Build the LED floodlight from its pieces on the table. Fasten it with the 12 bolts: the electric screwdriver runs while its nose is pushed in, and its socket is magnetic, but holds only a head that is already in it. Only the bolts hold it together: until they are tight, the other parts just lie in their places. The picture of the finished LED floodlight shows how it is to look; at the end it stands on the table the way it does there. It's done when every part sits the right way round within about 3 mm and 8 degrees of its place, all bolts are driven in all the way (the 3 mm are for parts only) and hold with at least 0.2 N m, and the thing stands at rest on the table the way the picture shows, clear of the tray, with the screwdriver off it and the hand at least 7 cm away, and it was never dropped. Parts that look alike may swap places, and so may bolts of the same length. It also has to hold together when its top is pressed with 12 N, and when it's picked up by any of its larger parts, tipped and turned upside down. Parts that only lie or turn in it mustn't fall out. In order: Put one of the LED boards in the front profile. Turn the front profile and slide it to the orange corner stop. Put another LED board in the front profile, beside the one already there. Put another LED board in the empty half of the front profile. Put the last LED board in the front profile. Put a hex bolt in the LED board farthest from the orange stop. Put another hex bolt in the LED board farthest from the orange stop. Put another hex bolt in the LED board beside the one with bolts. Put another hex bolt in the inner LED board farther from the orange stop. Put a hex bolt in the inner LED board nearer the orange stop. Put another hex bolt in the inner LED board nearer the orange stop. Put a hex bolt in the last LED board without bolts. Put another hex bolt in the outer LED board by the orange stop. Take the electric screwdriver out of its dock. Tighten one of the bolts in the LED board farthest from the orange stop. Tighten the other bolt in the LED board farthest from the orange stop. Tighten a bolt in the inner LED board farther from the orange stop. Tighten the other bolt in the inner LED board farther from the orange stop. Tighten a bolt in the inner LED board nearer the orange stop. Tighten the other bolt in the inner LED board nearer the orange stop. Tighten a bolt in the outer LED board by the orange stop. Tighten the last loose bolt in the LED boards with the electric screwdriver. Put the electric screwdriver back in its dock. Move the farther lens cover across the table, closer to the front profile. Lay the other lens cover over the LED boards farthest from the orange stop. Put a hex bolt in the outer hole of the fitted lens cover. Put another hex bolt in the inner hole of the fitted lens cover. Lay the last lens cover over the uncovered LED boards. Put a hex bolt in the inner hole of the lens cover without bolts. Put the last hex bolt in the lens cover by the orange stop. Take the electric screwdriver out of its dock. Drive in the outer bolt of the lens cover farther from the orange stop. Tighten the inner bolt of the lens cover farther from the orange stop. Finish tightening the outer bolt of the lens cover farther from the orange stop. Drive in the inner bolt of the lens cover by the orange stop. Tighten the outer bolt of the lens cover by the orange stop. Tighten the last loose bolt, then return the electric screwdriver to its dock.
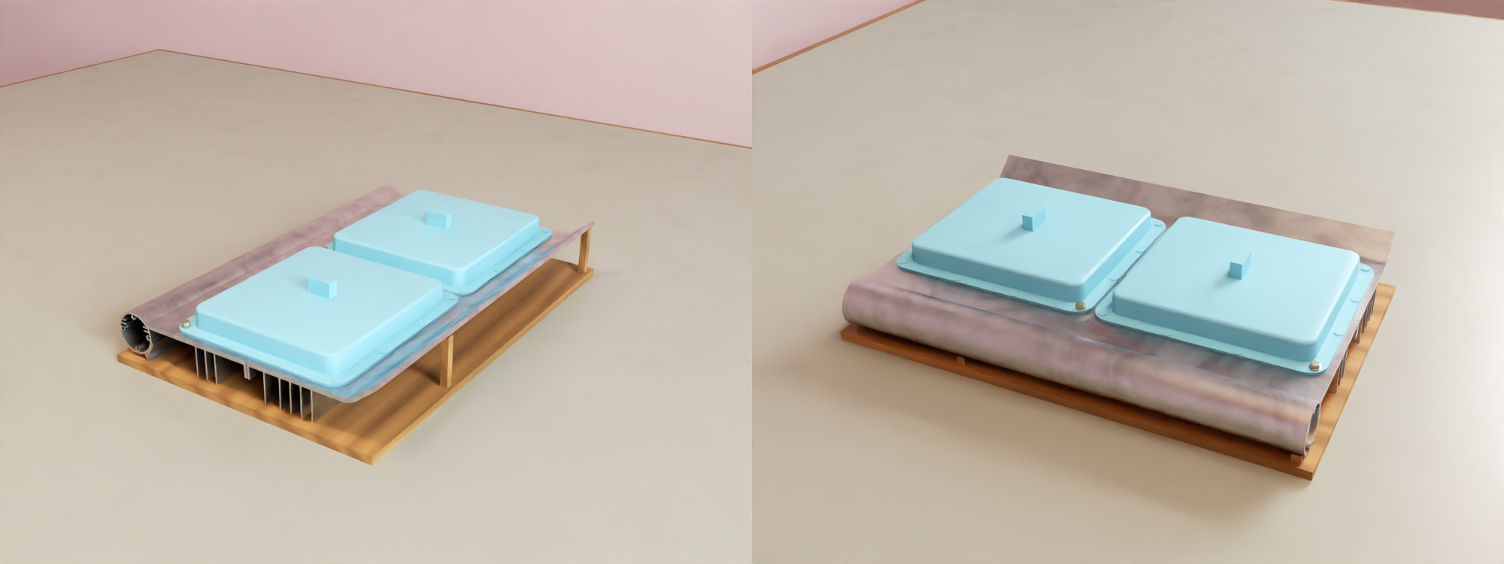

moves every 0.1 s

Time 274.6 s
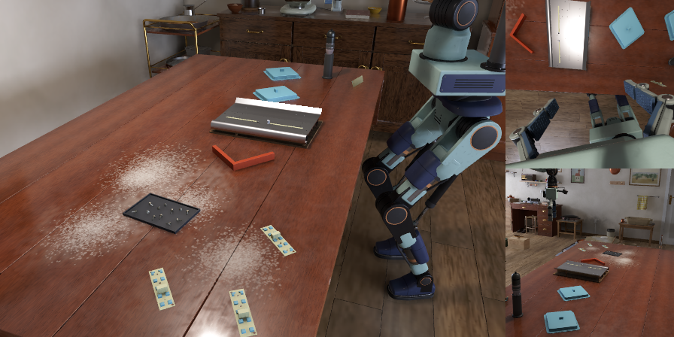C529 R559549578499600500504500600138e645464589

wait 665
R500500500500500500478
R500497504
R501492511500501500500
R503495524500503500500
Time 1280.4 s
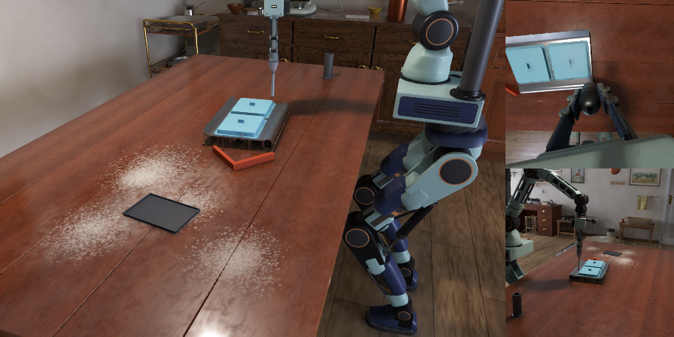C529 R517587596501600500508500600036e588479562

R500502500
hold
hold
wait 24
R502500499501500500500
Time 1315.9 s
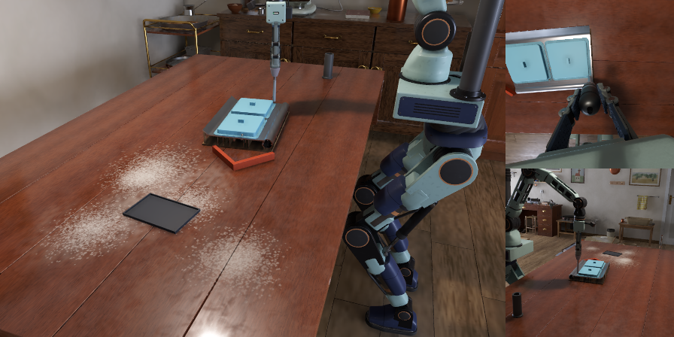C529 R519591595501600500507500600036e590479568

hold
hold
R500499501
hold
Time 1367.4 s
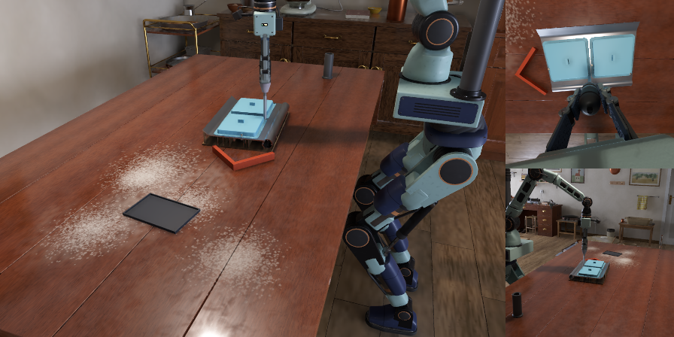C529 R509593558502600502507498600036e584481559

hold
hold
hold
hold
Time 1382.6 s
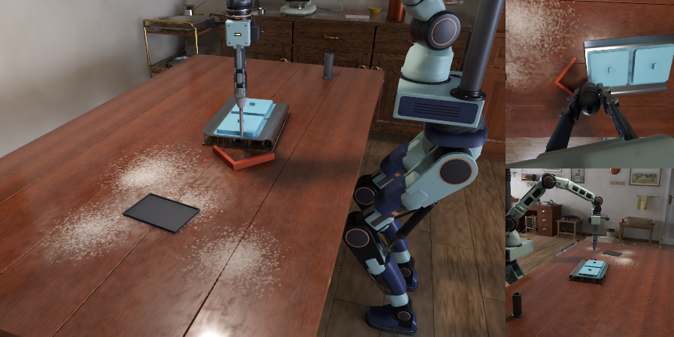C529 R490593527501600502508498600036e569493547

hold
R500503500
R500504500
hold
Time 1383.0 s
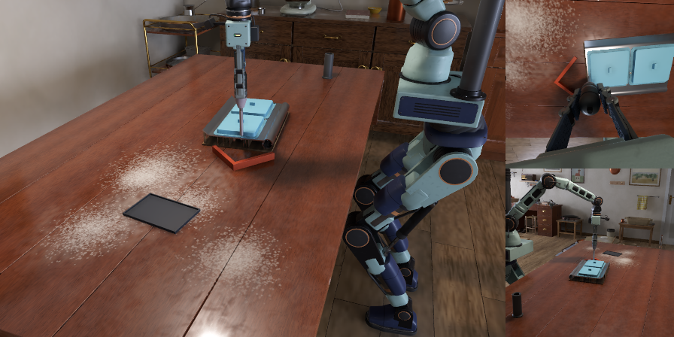C529 R490593527501600502508498600036e569493547

hold
hold
hold
hold
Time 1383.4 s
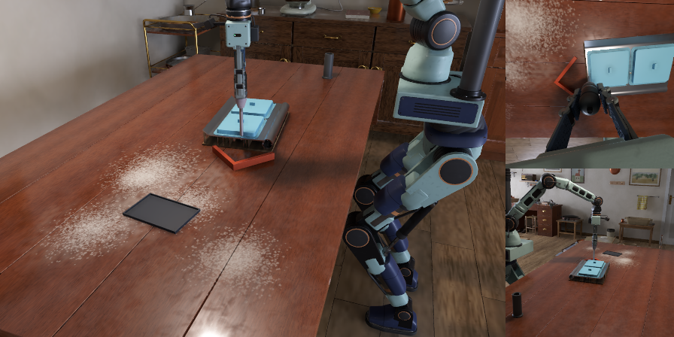C529 R490593527501600502508498600036e568493547

hold
hold
R500504500
hold
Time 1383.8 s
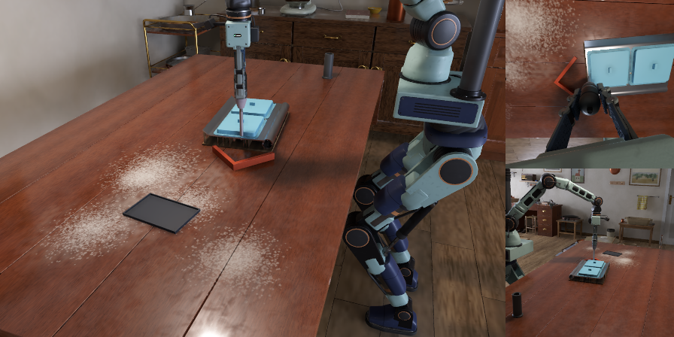C529 R490593527501600502508498600036e568493547

hold
hold
hold
hold
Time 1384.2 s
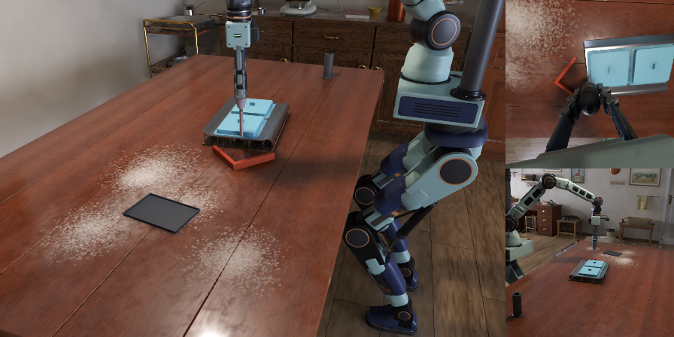C529 R490594527501600502508498600036e568493547

hold
hold
R500504500
hold
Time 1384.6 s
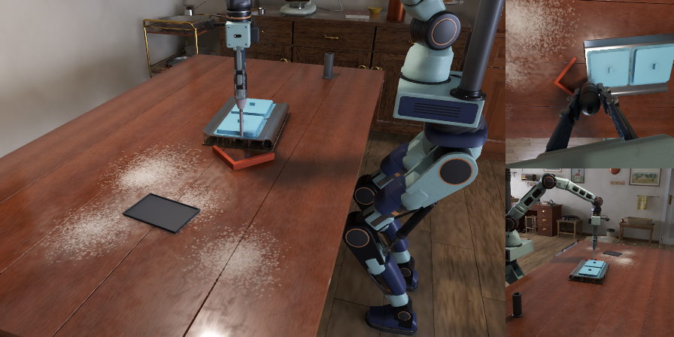C529 R490594527501600502508498600036e568493547

hold
hold
R500504500
hold
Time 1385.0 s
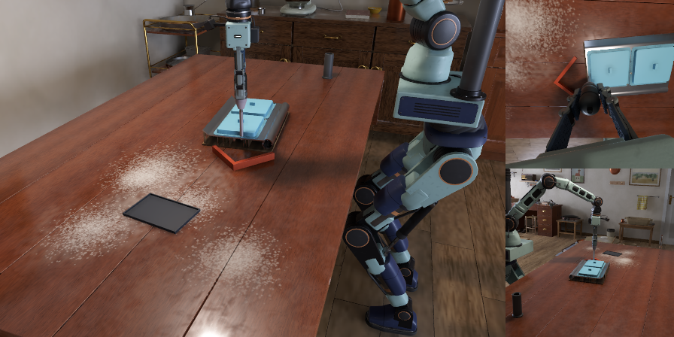C529 R490594527501600502508498600036e568493547

hold
R500504500
hold
hold
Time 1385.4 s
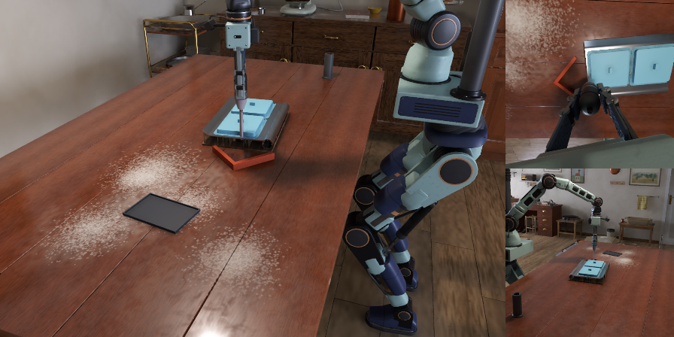C529 R490594527501600502508498600036e568493547

hold
R500504500
hold
R500504499
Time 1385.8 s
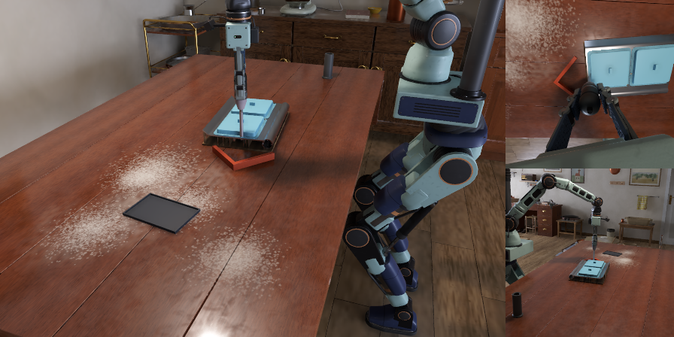C529 R490594527501600502507498600036e568493547

hold
hold
R500505500
hold
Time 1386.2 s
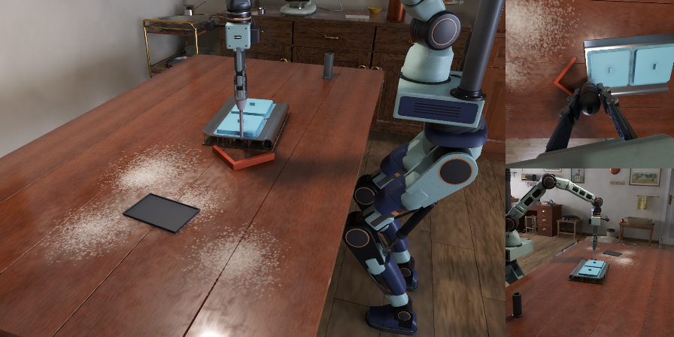C529 R490595527501600502507498600036e568493547

R500504500
hold
hold
hold
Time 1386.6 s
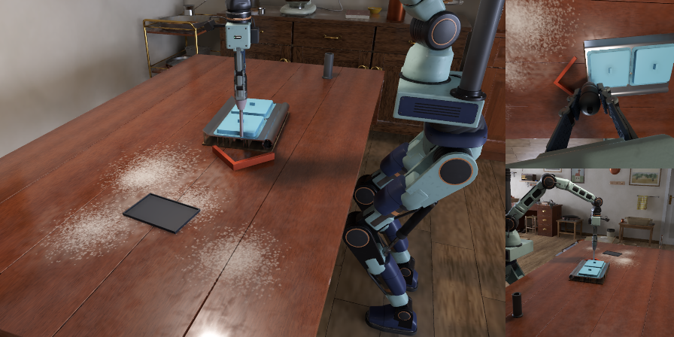C529 R490594527501600502507498600036e568493547

hold
hold
hold
hold
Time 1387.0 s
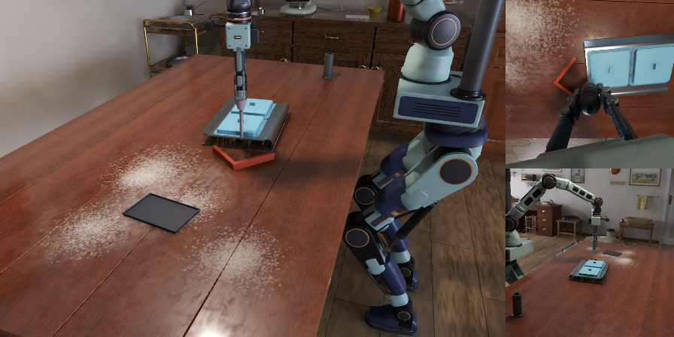C529 R490594527501600502508498600036e568493547

Re501501494
hold
hold
hold
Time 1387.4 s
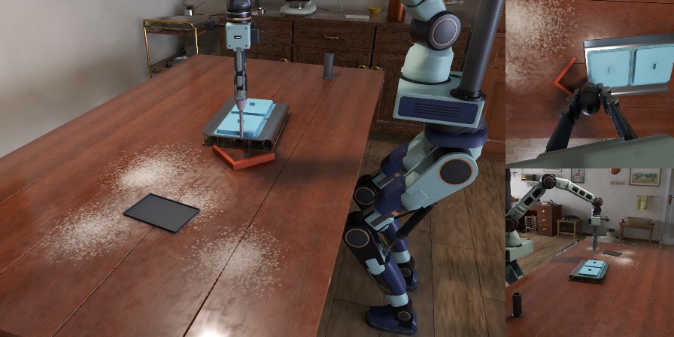C529 R490594527501600502508498600036e569493545

hold
hold
R500503500
R500497500
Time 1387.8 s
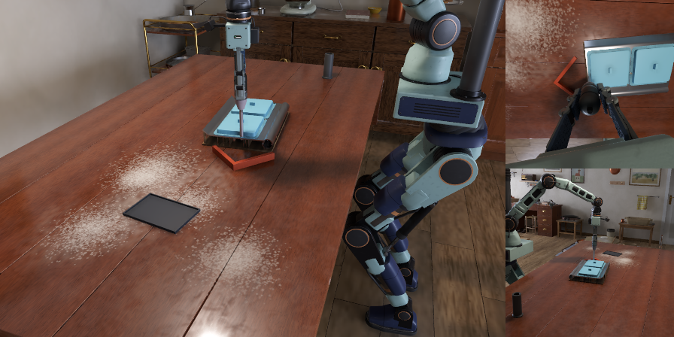C529 R490594527501600502508498600036e569493546

R500491500
R500487500
R501480501
R503479504
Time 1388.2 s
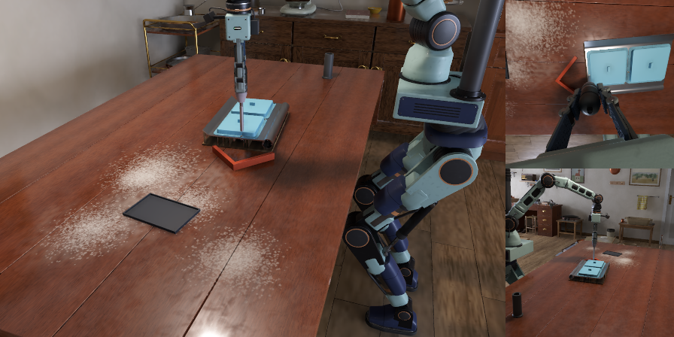C529 R491588527501600502508498600036e570492546

R505479510
R511479523
R518481535
R521487543499500500500
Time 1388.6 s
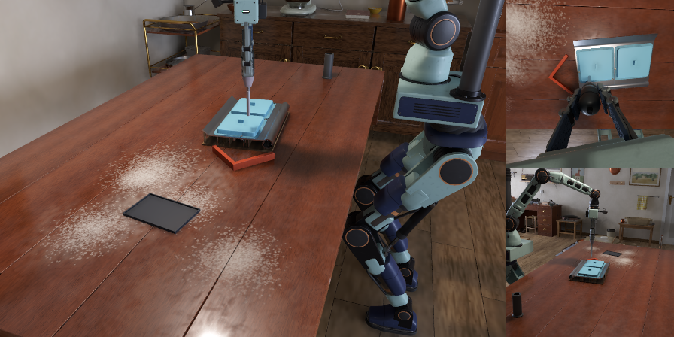C529 R495581536501600502508498600036e577486550

R522494545
R521503543499500499500
R520510539
R515515529
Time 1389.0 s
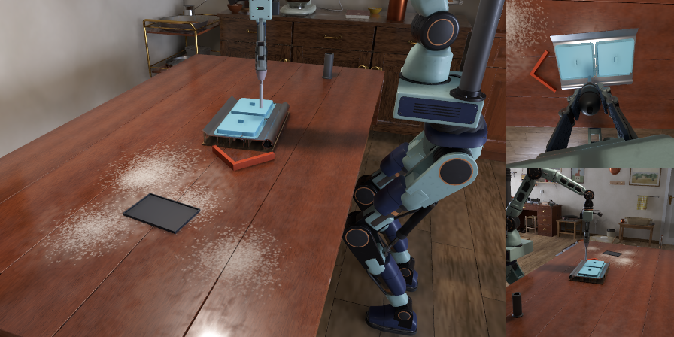C529 R506583556501600500507500600036e586480557

R509516517500500500500
R504514507
R501510502
hold
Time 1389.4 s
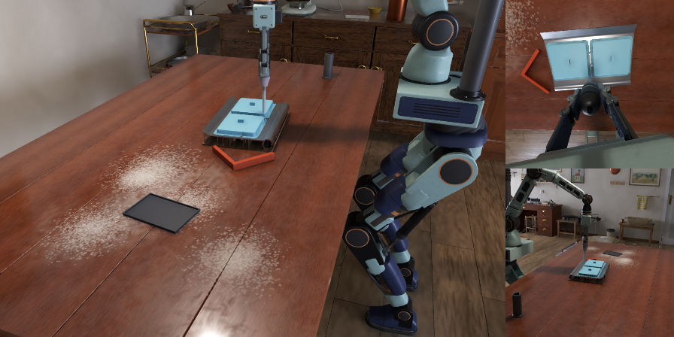C529 R508589559501600500507500600036e586480559

R500500500
hold
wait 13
R501500500
R503503499
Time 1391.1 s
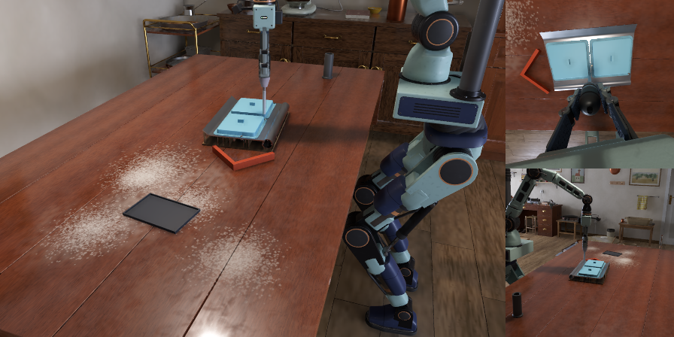C529 R508589559501600500507500600036e586480559

R505505499
R504505499
R501504500
R500503500
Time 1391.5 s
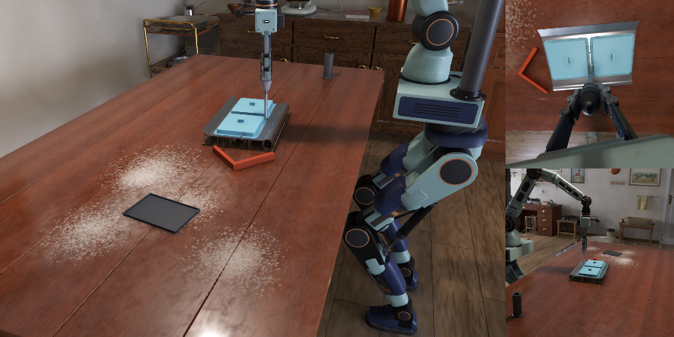C529 R509591559501600500507500600036e586480558

hold
hold
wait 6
R499499499
R498499499
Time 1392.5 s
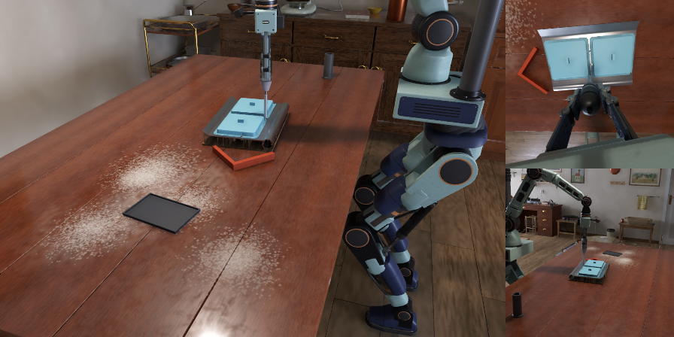C529 R509592558501600500507500600036e586480558

R498499499
R499499500
hold
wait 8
R501499501
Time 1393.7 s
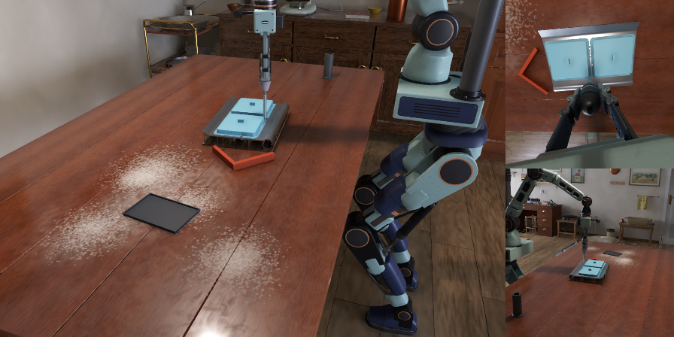C529 R509592558501600500507500600036e586480558

hold
hold
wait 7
R500500500
R500502500
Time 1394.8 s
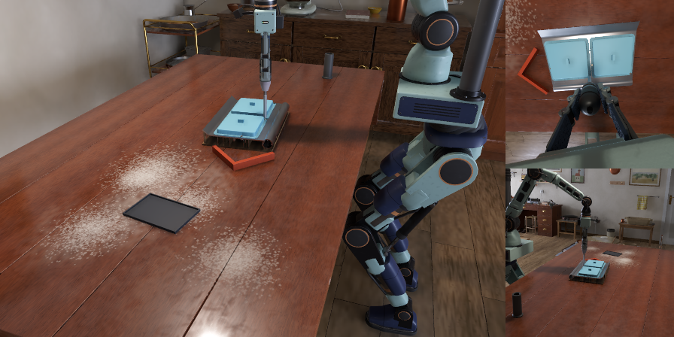C529 R509592559501600500507500600036e586480558

R501504500
R501504500
R500504500
R500505500
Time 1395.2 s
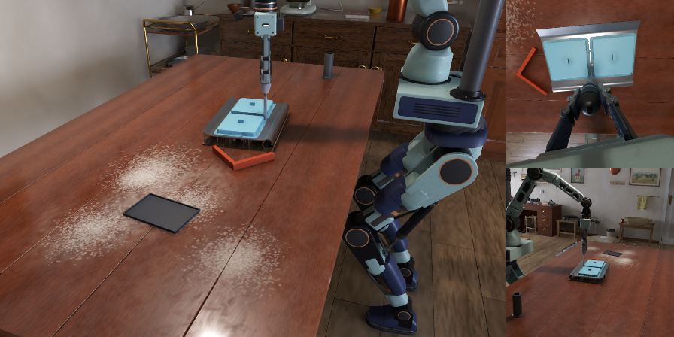C529 R509594559501600500507500600036e585481559

hold
R500503500
hold
R500504500
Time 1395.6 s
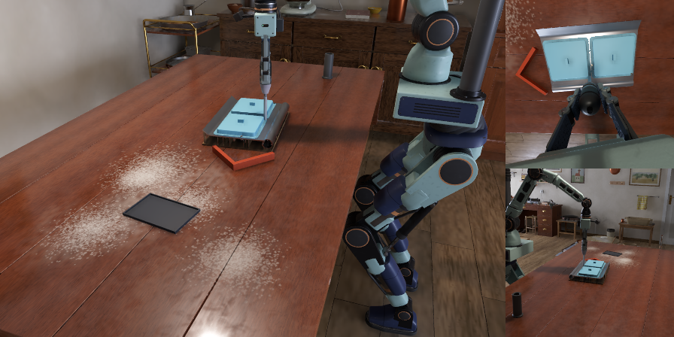C529 R509594559501600500507500600036e585481559

hold
R500504500
hold
hold
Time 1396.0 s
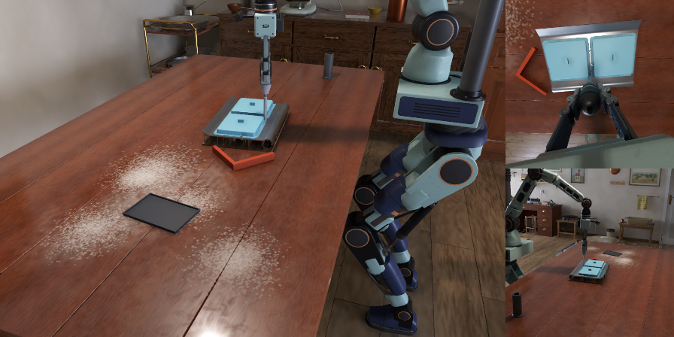C529 R509594559501600500507500600036e585481559

R500504500
R500504500500500500500
R500504500
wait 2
R500504500
hold
R500505500
hold
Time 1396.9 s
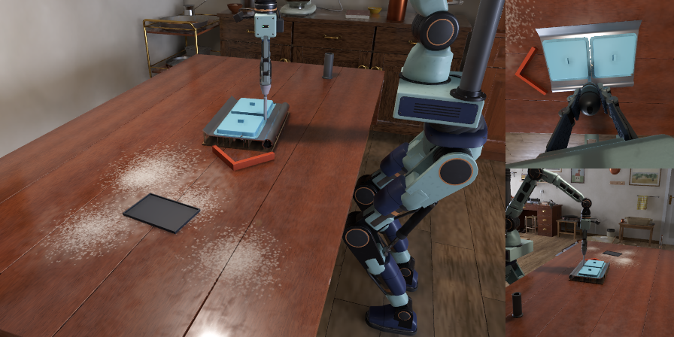C529 R509594559501600500507500600036e584481559

R500504500
hold
hold
hold
hold
hold
R500505500
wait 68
R500500500
R500494500
R500488500
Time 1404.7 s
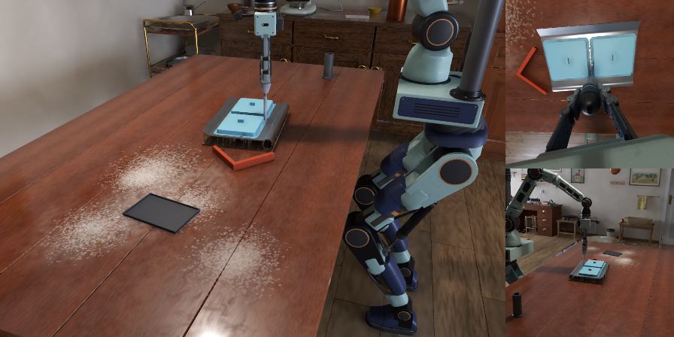C529 R509593559501600500507500600036e585481559

R501483500
R503479504
R505480509500501500500
R510479520500503500500
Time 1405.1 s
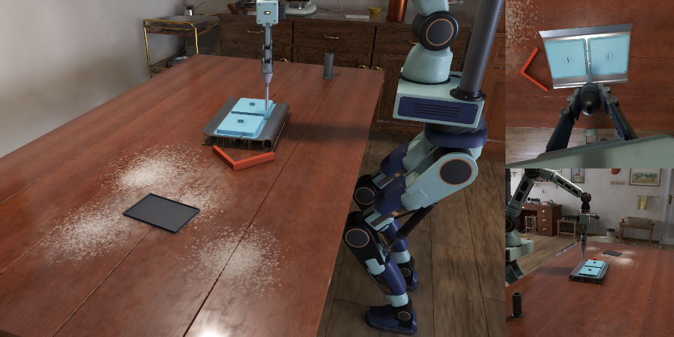C529 R511585561501600500508500600036e589479559

R517478533500506500500
R522481542500508500500
R524484545500508499500
R523486544500508499500
